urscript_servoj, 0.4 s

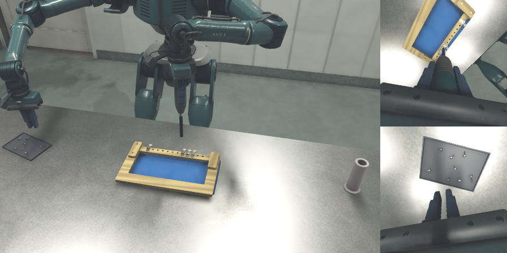R joints 69 60 -87 78 -92 70 8, 499 -386 70, 4 10 -99, 18 -98 -9, 11. L joints 87 36 -77 94 88 -101 -9, 489 158 261, -1 0 -100, -91 -41 0, 36. Torso joints 408. Base. Camera 1361 393 832, -77 -18 -61, -23 97 0
servoj([1.2126, 1.0392, -1.5136, 1.3699, -1.6107, 1.2243, 0.1418]) # right
rq_move(230) # right
servoj([1.5121, 0.6223, -1.3480, 1.6321, 1.5332, -1.7659, -0.1515]) # left
rq_move(173) # left
set_torso([0.408])
set_base([0.000, 0.000, 0.0000])

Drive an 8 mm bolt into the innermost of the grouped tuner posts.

servoj([1.1848, 0.9801, -1.5820, 1.2244, -1.6687, 1.1911, 0.1935]) # right
servoj([1.5101, 0.6226, -1.3491, 1.6342, 1.5311, -1.7645, -0.1501]) # left
rq_move(253) # left
set_torso([0.411])
